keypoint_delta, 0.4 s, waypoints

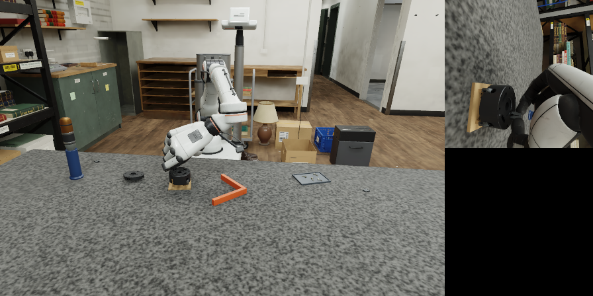R -176 428 911, -56 72 42, -63 -3 -78, 0, tips 24 52 153, 26 81 156, 9 64 89, -14 61 79, -31 60 72. Base. Camera 487, 0 36 93, 100 -1 0

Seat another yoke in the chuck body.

R514514489478468519479468519t503514494i502486492m500500500r500500500l501500500 B500500500
